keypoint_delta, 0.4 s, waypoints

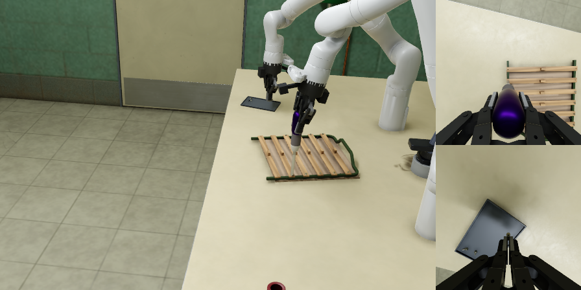R 233 824 1933, -2 100 -1, 25 0 -97, 2. L 261 679 1384, -22 98 -2, -11 -1 99, 36. Camera 884, 1 48 88, 100 -3 0

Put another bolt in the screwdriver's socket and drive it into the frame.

R510487497489500482495499494 L500499500504501464497500536
